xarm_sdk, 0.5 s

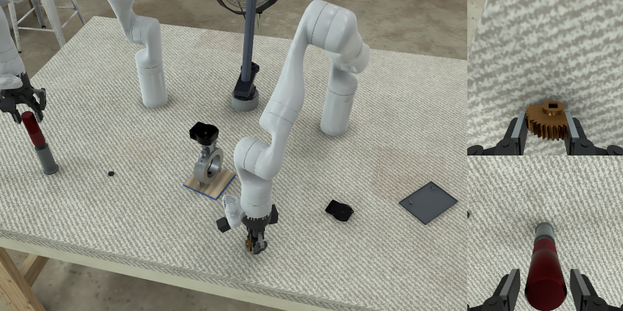R 472 -524 220, 2 0 -100, 33 -94 1, 50. L 612 158 36, 0 1 -100, -89 -46 -1, 35. Camera 1250 253 989, -69 -16 -70, -23 97 0
right.set_servo_cartesian([472.1, -524.4, 219.9, 179.6, -0.9, 19.5])
right.set_gripper_position(499)
left.set_servo_cartesian([611.7, 157.6, 36.4, -179.7, 0.2, -62.7])
left.set_gripper_position(349)

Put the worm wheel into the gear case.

right.set_servo_cartesian([478.2, -490.8, 271.3, 183.2, 0.0, 12.9])
left.set_servo_cartesian([593.8, 125.8, 100.4, -180.8, -9.7, -64.1])
left.set_gripper_position(269)
